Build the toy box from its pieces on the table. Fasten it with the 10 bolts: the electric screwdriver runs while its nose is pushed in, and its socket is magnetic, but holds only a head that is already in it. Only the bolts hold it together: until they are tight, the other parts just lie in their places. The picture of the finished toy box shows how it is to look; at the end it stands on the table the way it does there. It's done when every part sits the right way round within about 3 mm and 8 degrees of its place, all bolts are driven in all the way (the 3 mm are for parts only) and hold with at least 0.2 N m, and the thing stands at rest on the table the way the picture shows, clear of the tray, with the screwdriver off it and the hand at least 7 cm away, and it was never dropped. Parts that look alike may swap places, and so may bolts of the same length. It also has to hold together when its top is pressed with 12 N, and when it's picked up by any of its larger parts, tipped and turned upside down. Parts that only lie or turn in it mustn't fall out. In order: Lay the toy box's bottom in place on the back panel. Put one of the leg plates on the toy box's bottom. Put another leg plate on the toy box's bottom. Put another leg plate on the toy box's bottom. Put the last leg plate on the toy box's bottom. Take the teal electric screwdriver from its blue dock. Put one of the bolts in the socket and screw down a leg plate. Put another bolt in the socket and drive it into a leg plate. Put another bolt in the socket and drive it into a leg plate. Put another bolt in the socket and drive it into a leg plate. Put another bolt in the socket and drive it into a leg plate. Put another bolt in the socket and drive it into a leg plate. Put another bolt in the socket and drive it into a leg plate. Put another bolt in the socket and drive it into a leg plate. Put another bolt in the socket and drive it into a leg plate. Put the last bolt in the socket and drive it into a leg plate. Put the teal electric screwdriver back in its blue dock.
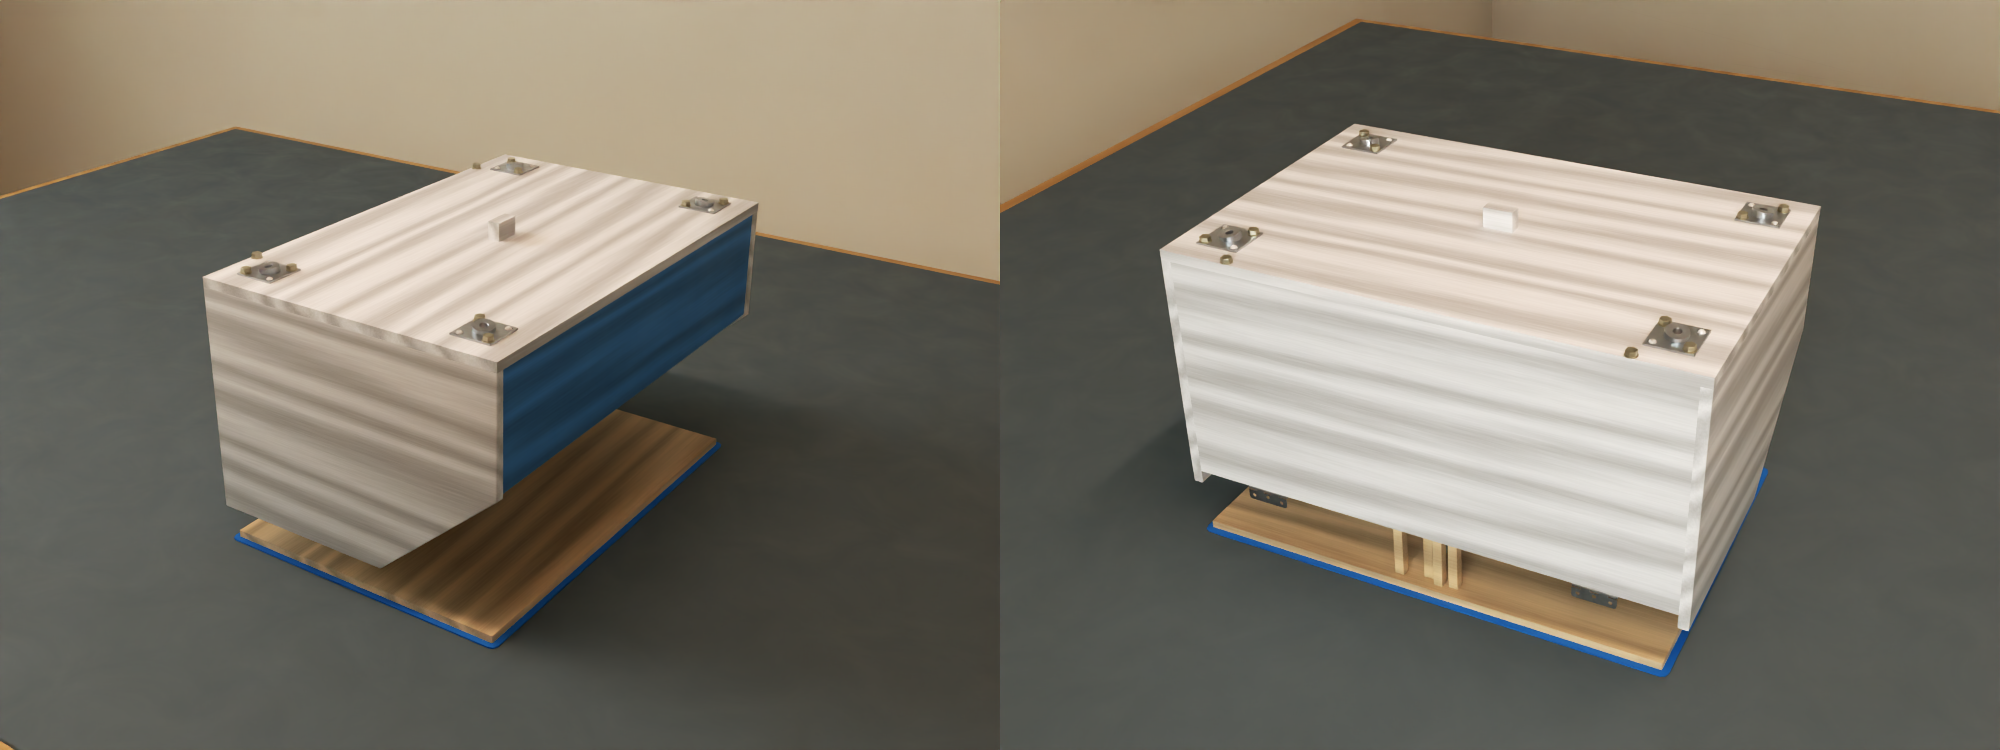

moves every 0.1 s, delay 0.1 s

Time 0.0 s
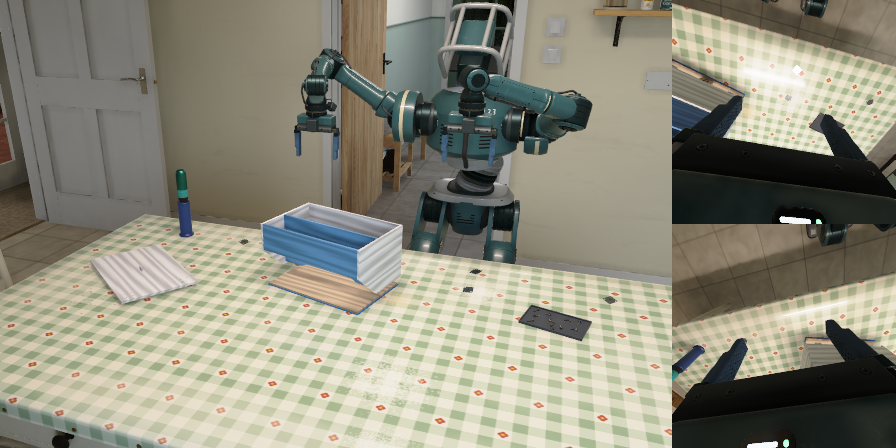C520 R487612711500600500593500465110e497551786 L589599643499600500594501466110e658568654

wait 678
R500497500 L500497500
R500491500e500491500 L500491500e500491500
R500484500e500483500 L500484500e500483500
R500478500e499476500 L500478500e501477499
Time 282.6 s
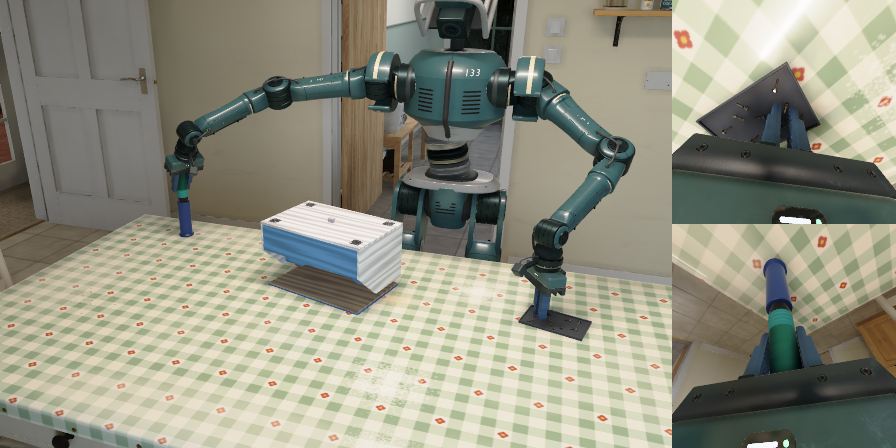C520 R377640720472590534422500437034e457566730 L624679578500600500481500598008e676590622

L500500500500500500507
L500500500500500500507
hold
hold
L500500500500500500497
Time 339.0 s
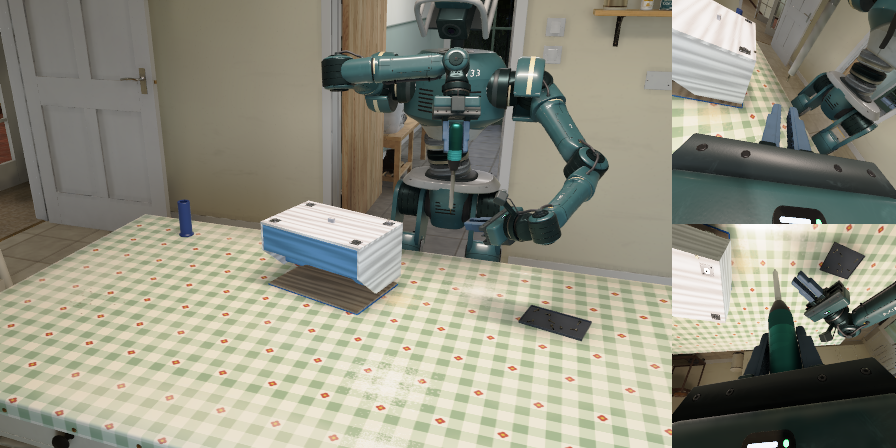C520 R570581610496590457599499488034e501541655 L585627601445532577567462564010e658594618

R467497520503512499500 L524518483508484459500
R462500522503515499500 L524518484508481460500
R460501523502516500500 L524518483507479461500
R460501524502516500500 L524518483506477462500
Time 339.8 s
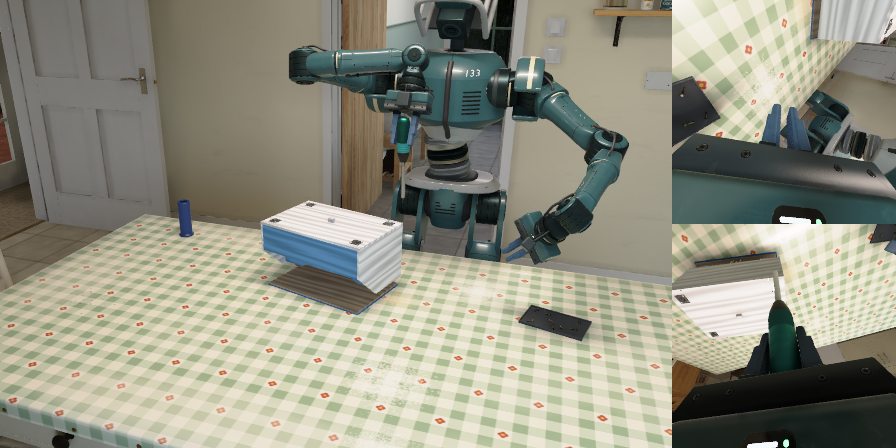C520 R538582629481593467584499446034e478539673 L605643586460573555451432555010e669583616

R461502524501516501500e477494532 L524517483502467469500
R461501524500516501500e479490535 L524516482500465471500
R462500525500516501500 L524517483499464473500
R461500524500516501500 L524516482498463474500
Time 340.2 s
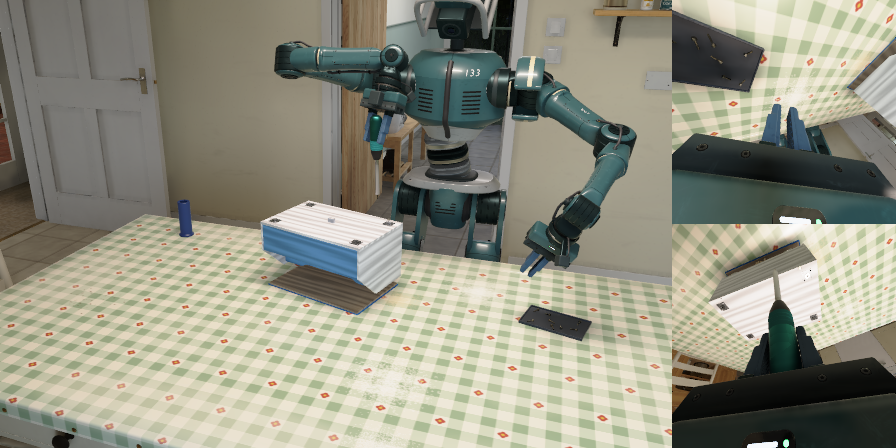C520 R521583640473592473569499428034e468537687 L616651578472588539409463517010e673579616

R460501524500516502500 L525517482496462476500
R461500524500516502500 L526515482494461478500
R463499524500515502500 L526515482493460481500
R465500523499514502500e489506537 L524516482493460484500
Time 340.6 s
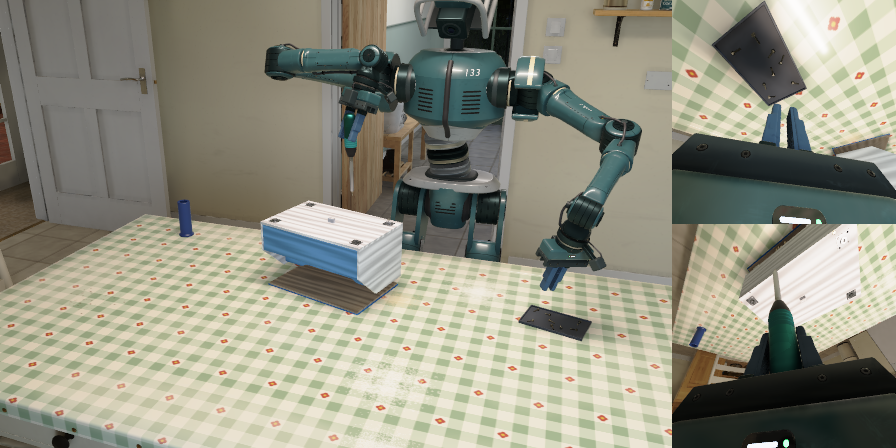C520 R504583650465592480551501414034e461541703 L628658570485597519408494463010e676577617

R467502520499513502500 L522517484492464487500
R471504517499512502500 L519518486492469489500
R476507514499510502500 L516521489493475492500
R481510511499508501500 L512523491495480494500e494505498
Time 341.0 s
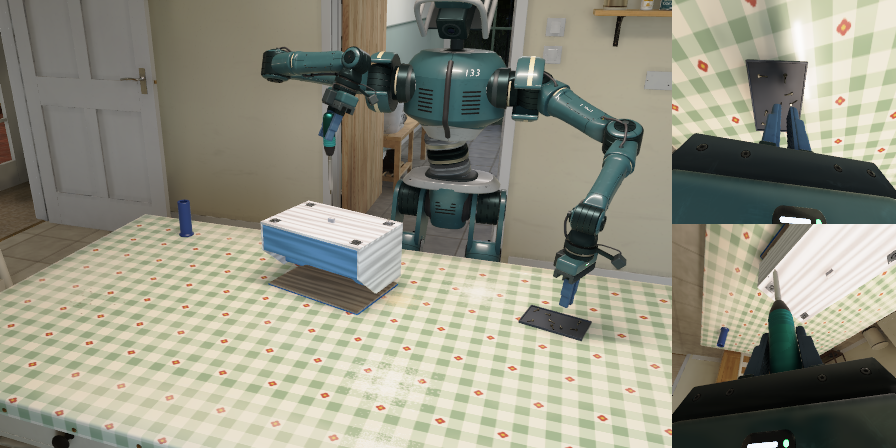C520 R491585658460590485535500406034e458545716 L637666564496600504434501425010e677578618

R486512508500506501500 L509523493496487496500
R490512505500504501500 L505521495497493498500
R494508502 L503517498499497499500
R498505501 L500512500
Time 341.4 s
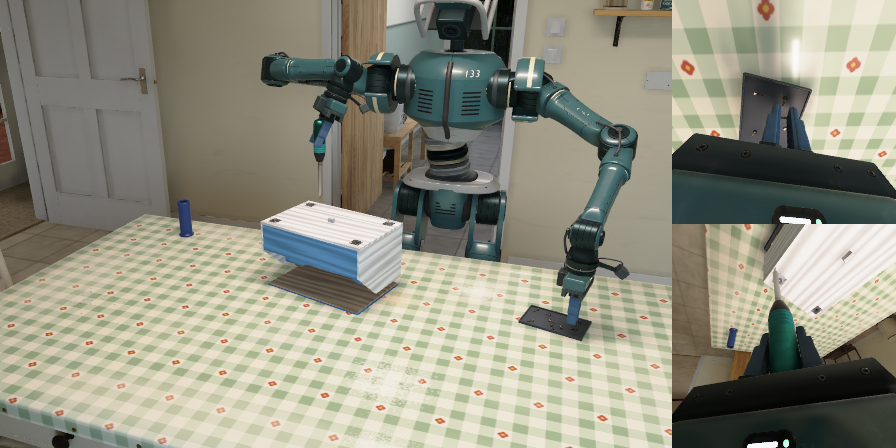C520 R486590660458590487529500404034e457549721 L640675562500600501445500417010e674582617

L499505500
hold
R501499500
hold
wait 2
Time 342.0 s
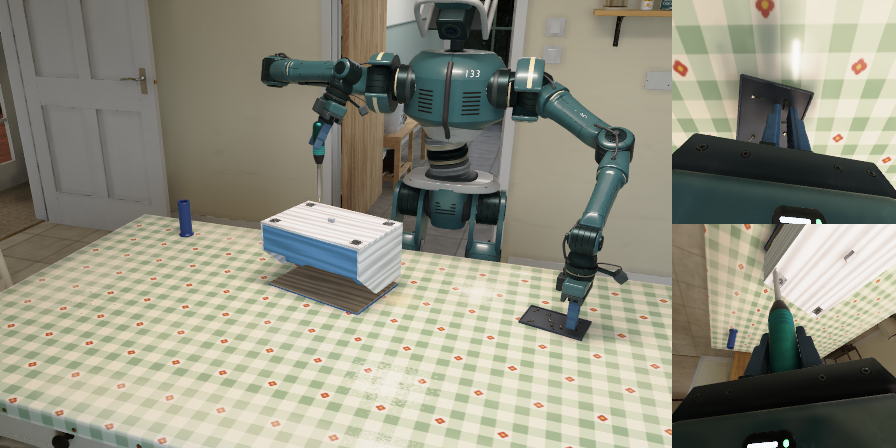C520 R486591660458590487529500404034e457549721 L639676562500600500445500417010e673583617

hold
hold
hold
hold
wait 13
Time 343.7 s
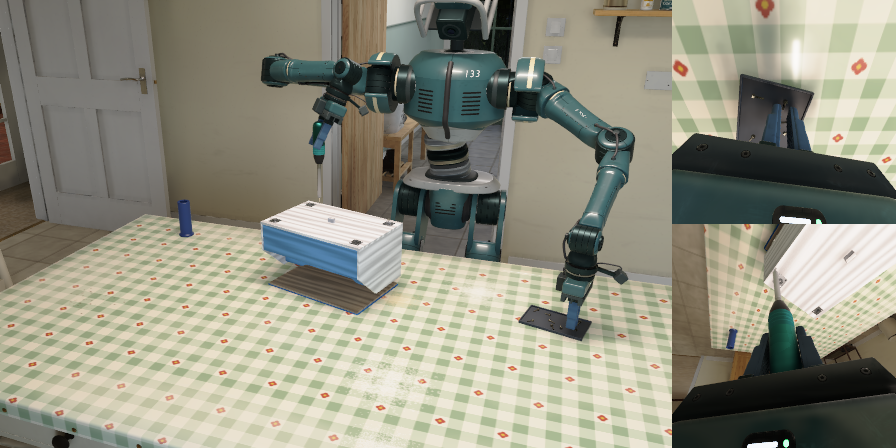C520 R486591660458590487529500404034e457549721 L639676562500600500445500417010e673583617

hold
hold
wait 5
R500500499
R501501499
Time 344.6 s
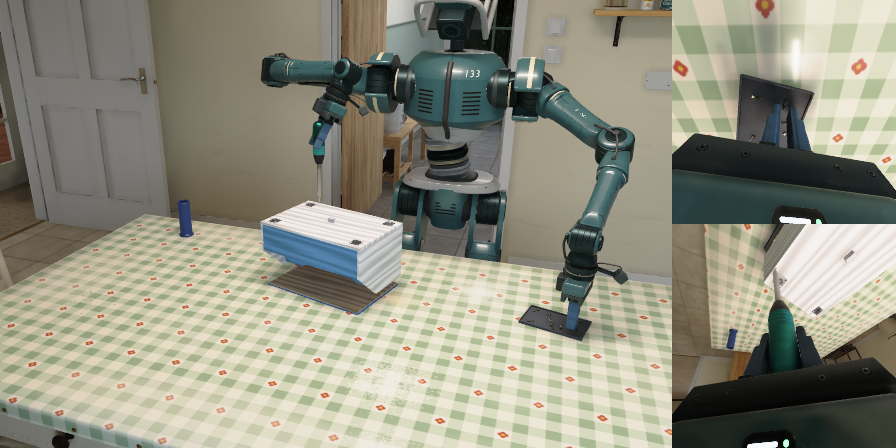C520 R486591660458590487529500404034e457549721 L639676562500600500445500417010e673583617

R501502499
R501503499
R500502500
hold
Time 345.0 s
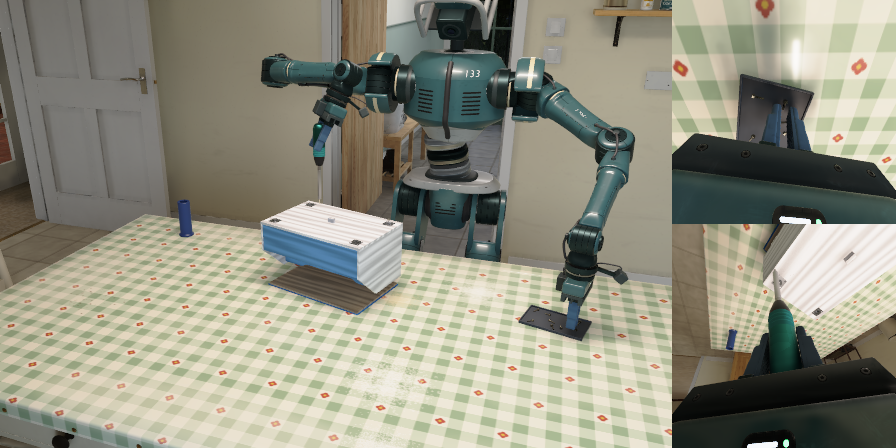C520 R487592660458590487529500404034e457549720 L639676562500600500445500417010e673583617

R500500500
R500500499
R501500499
R501500500
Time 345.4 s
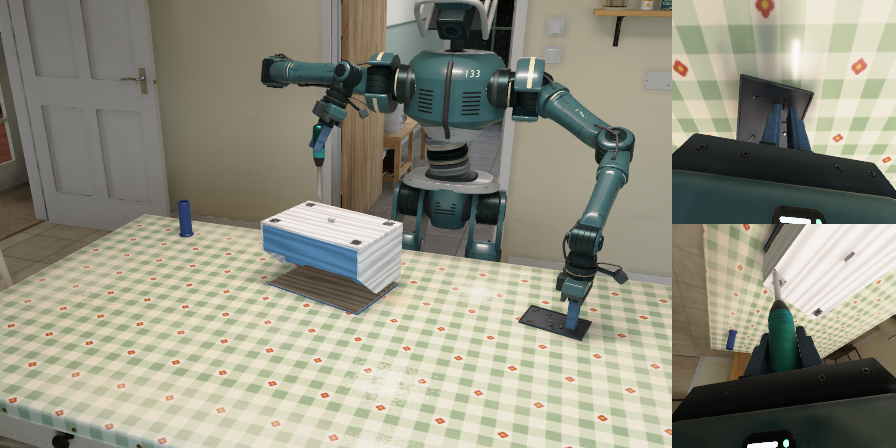C520 R487593660458590487529500404034e457549720 L639676562500600500445500417010e673583617

R500501500
R500502500
R500502500
R501503500
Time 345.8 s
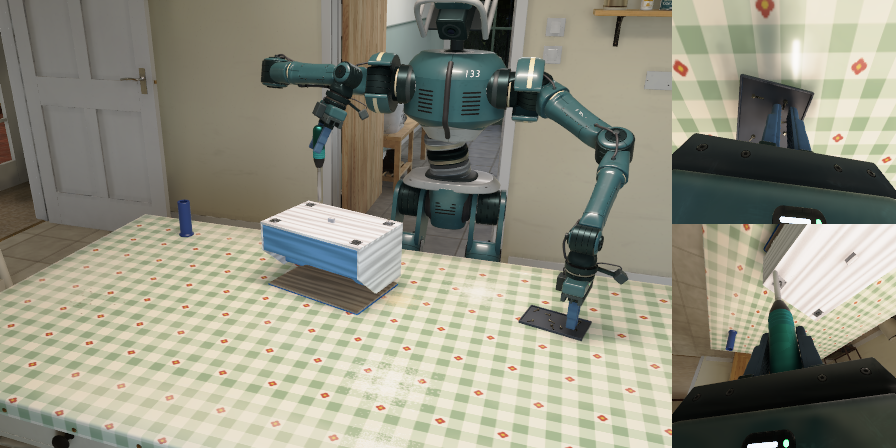C520 R486594660458590487529500404034e457550720 L639676562500600500445500417010e673583617

R501503500
R500503500
R500499500
hold
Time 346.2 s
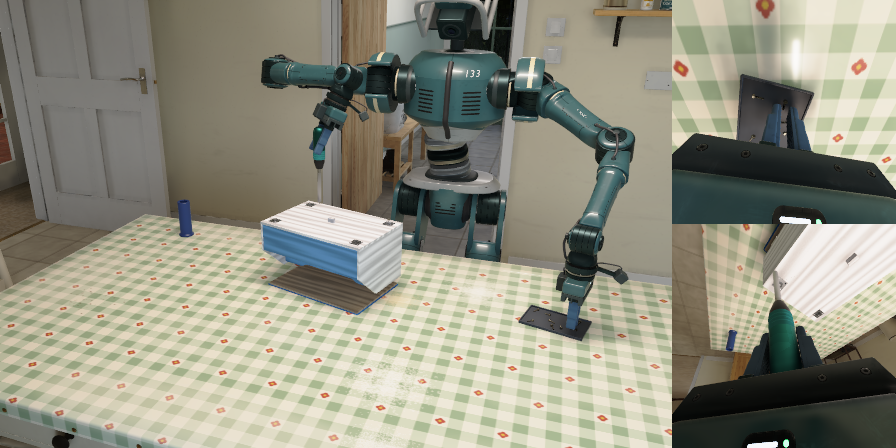C520 R487594660458590487529500404034e457550720 L639676562500600500445500417010e673583617

hold
hold
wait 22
R500502500 L500501501
R500504500 L500503501
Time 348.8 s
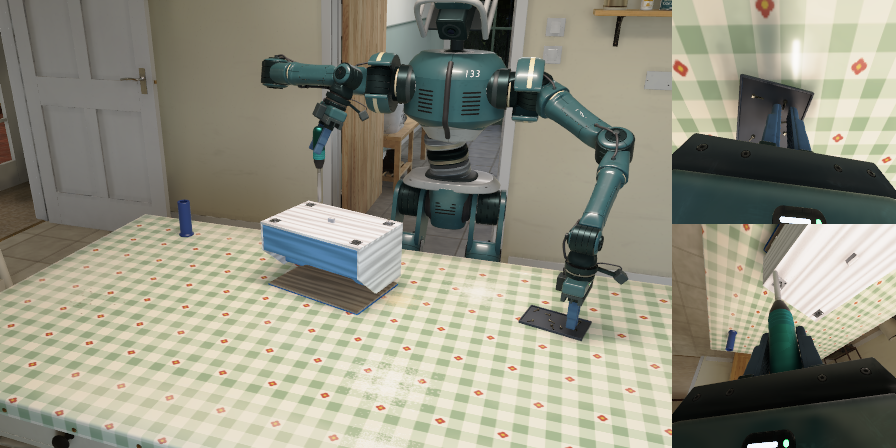C520 R486594660458590487529500404034e457550720 L639676562500600500445500417010e673583617

R500506500 L500505501
R500506500 L499506501
R500505500 L499505500
R500505500 L500503499
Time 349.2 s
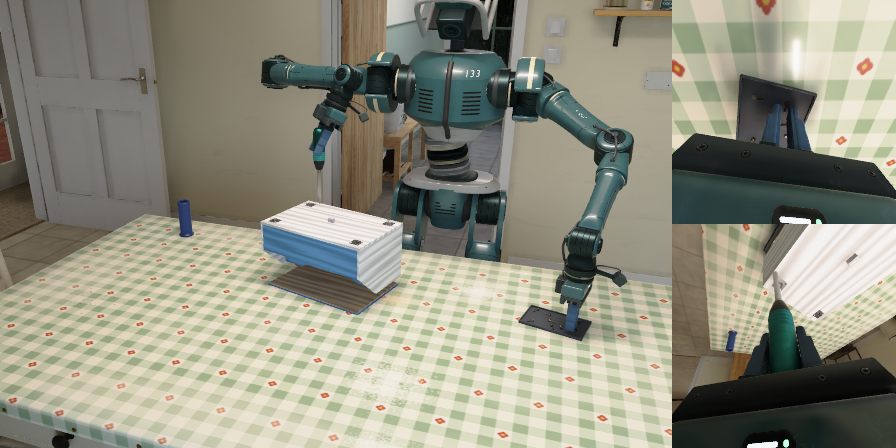C520 R487595660458590487529500404034e457550720 L639678563500600501445500417010e672584617

hold
L500501500
L500501500500500500497
hold
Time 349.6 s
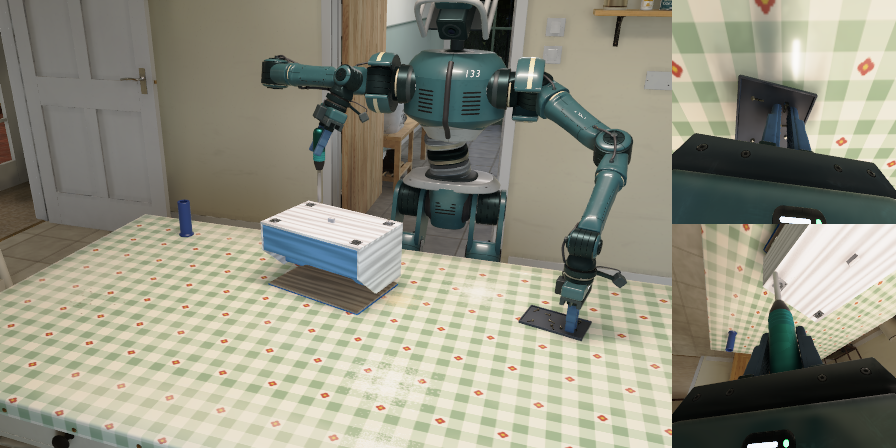C520 R487595660458590487529500404034e457550720 L639679562500600500445500417010e672584617

hold
L500501499500500500497
hold
hold
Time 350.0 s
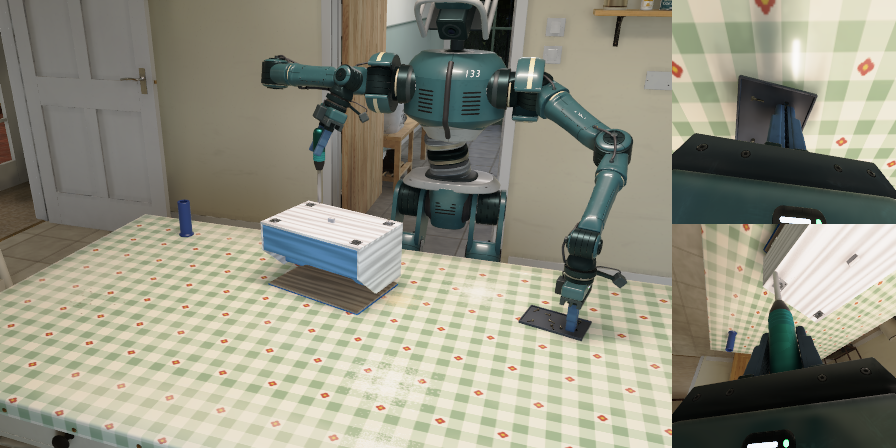C520 R487595660458590487529500404034e457550720 L639679562500600500445500417002e672584617

hold
R501504500
L500501500500500500507
R500504499500500499500
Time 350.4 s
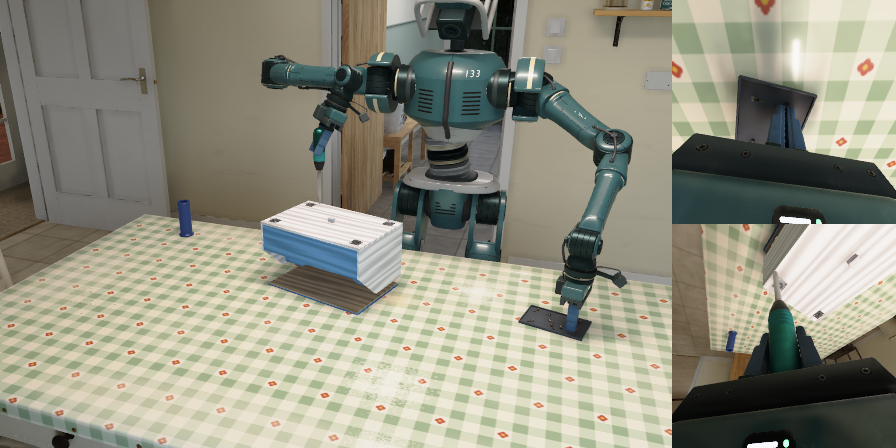C520 R487595660457589487529500404034e457550720 L639679562500600500445500417002e672584617

R500504499
hold
hold
R501504500
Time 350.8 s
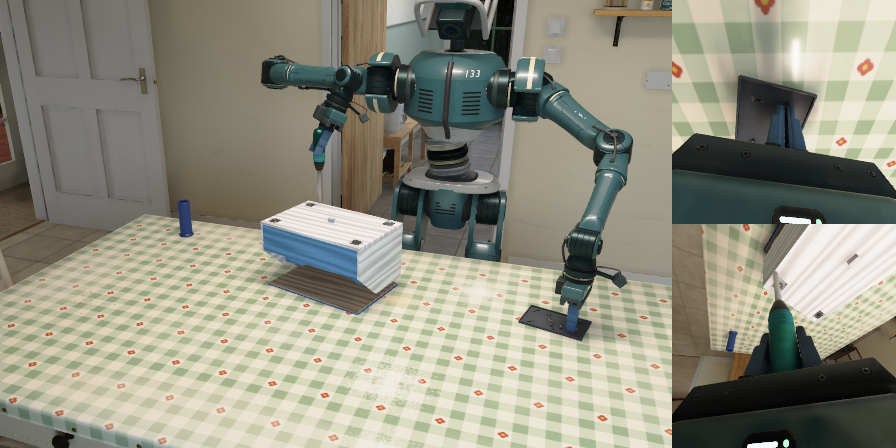C520 R487596660458590487529500404034e457550720 L639679562500600500445500417002e672584618

hold
hold
R500505500
hold
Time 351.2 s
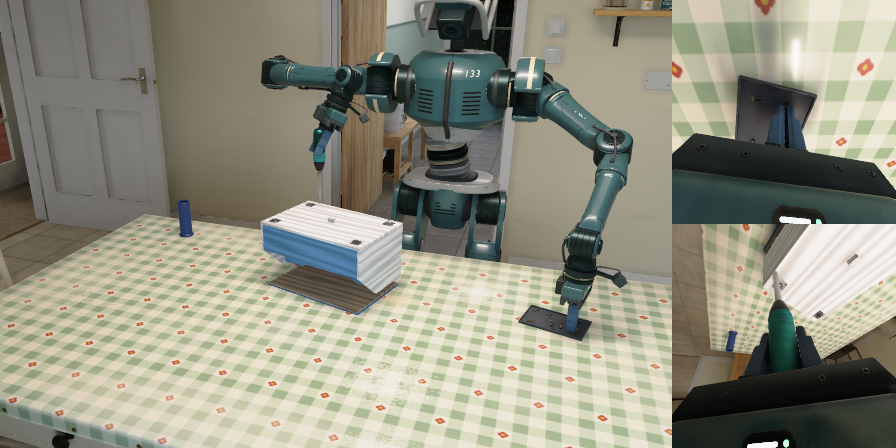C520 R487596660457590487529500404034e457551720 L639679562500600500445500417002e672584618

hold
R500504499
hold
hold
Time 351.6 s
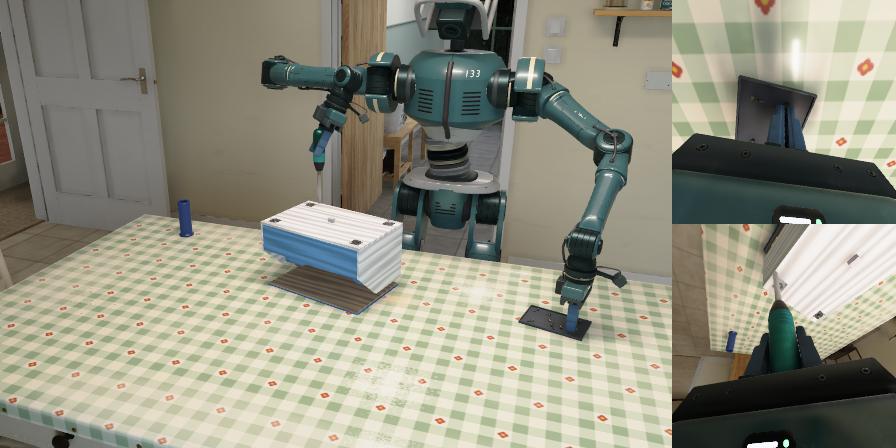C520 R487596660458590487529500404034e457551720 L639679562500600500445500417002e672584618

R500505500
hold
hold
hold
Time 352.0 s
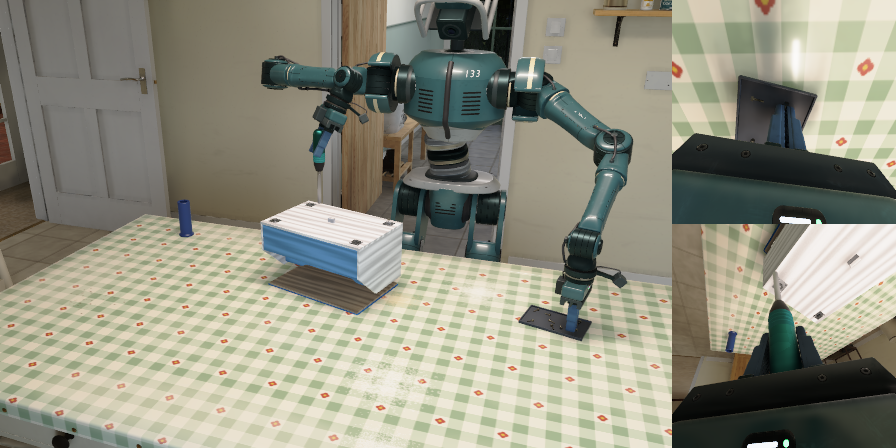C520 R487596660458590487529500404034e457551720 L639679562500600500445500417002e672584618

hold
R501504500
hold
hold
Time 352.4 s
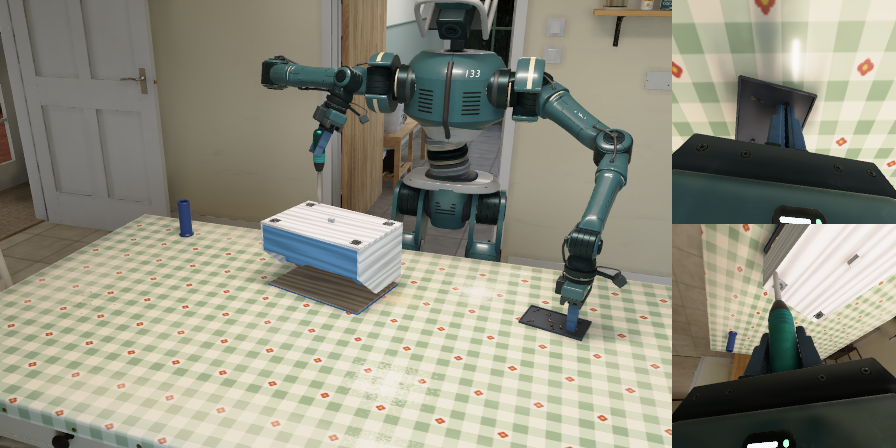C520 R487596660458590487530500405034e457551720 L639679562500600500445500417002e672584618

hold
R500505499
hold
hold
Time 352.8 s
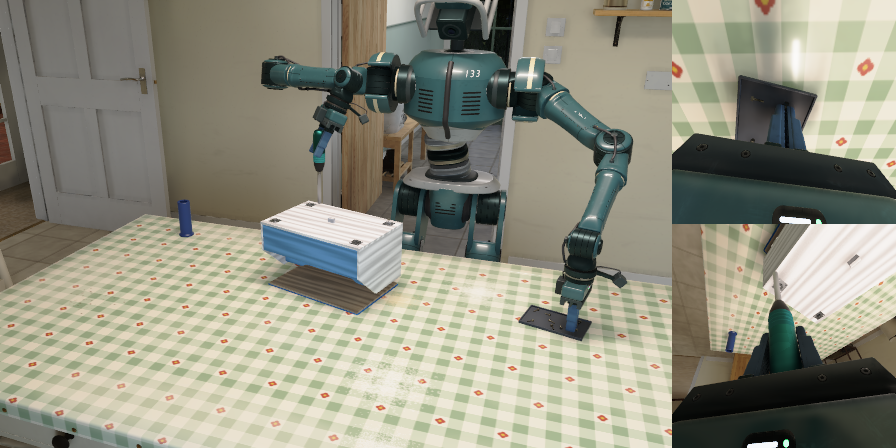C520 R487596660458590487529500404034e457551720 L639679562500600500445500417002e672584618

hold
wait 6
R500503500
R500501500
R500499500
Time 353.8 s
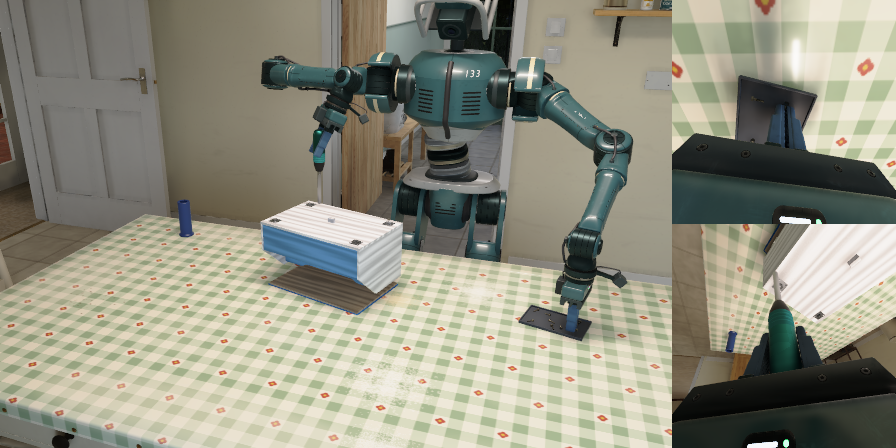C520 R487596660458590487529500404034e457551720 L639679562500600500445500417002e672584618

R500497500
R501495499
R501491499
R502488499
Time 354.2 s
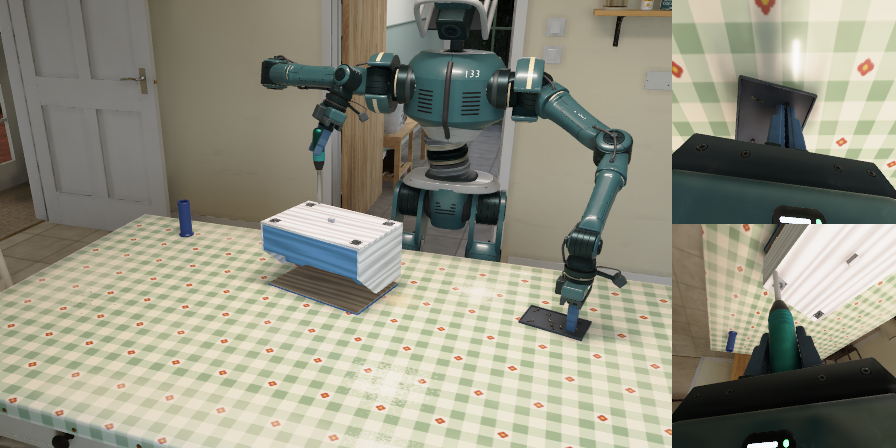C520 R487594660458590487529500404034e457550720 L639679562500600500445500417002e672584618

R501490500
R500492500
R499494500
hold
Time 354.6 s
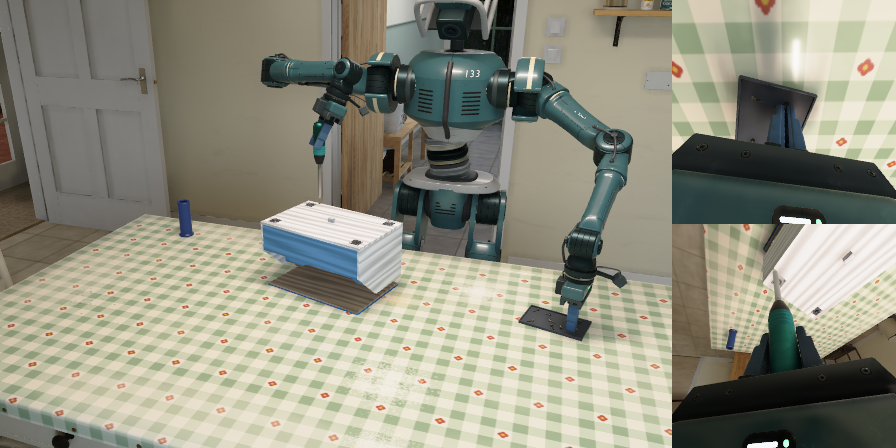C520 R487590660458590487529500404034e457549720 L639679562500600500445500417002e672584618

R500499500
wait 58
R501498500 L500499500
R501496500 L500496500
R503493499 L499490500
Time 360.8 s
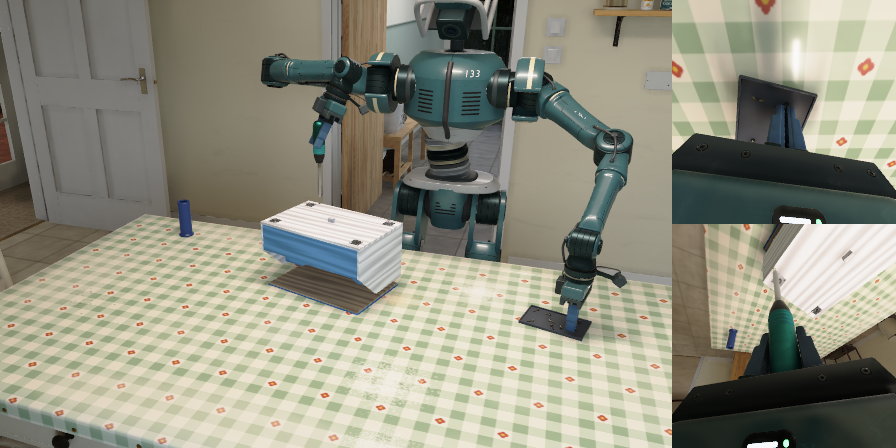C520 R487590660458590487529500404034e457549720 L639678562500600500445500417002e672584618

R508491496500499500500 L498482502500502501500
R515490491500497500500 L495477505501506503500
R524491486500496500500e505486472 L491476508501512506500
R531493481500494500500e510477465 L485479511501520510500
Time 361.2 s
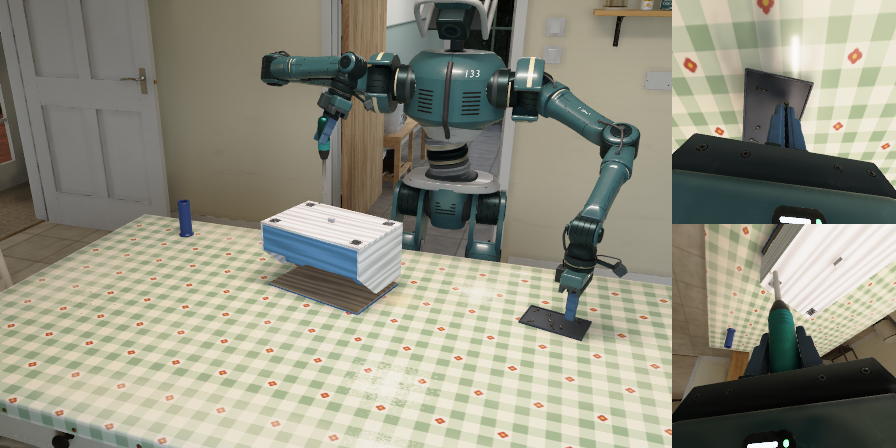C520 R493586656459590486532500405034e459545712 L637669564495600501437498422002e678579619

R536494478500493500500e515469462 L478483516501528515500
R539495477500493500500 L472485520500533518500
R539497477500493499500e520481459 L470486522497535520500
R539498477500492499500 L468486523494536521500
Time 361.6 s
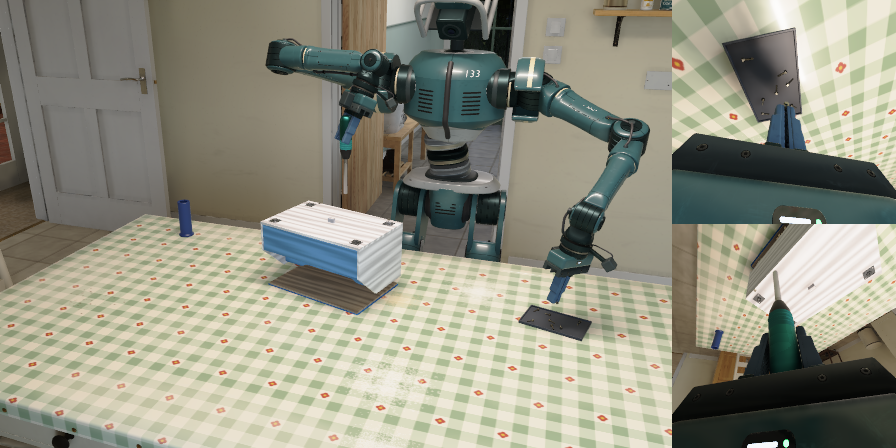C520 R509585646461590482542500409034e466535695 L625662572473596507412478458002e684578622

R538496478500492499500 L468485523492536522500
R539496477500492499500 L468485524490535523500
R539496476500493500500 L469484523487533524500
R539497476500493500500e530492468 L470484523485532524500
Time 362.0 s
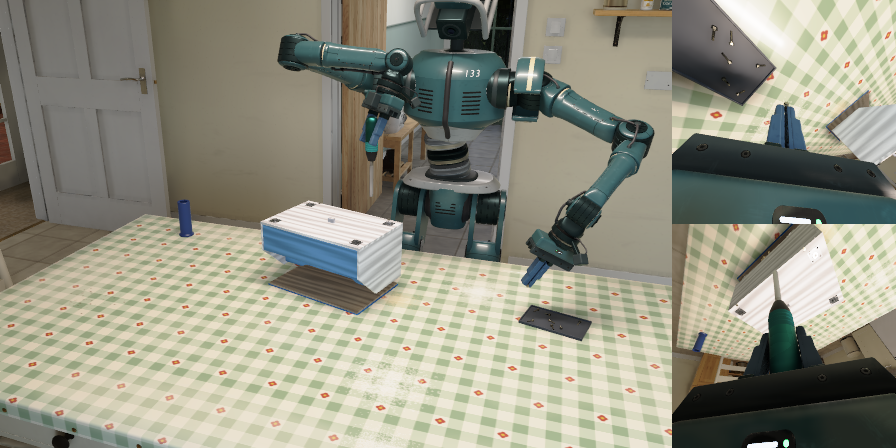C520 R526583636463590478552500414034e477531678 L611655582448584514416446510002e688580626

R538497476499492500500 L470484523482531525500
R538497476499492500500 L470483523480529526500
R539495477500493500500 L471483523478527526500
R539495477500493500500 L471484523477525526500
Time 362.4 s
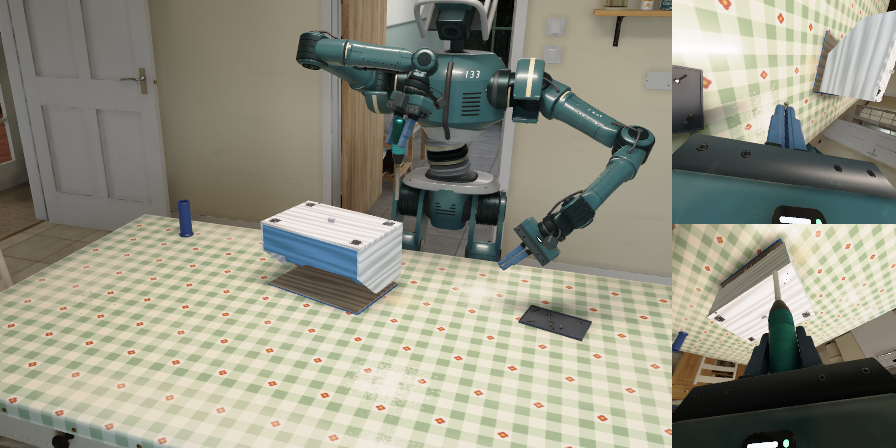C520 R542582626466590474561500420034e491529666 L598648592427565519455432558002e691586630

R539495478499492500500 L471483522475523527500
R538495478499492500500 L471483521474520527500
R538496478499493500500 L471482521472517527500
R535499479499493500500 L473481521473515526500
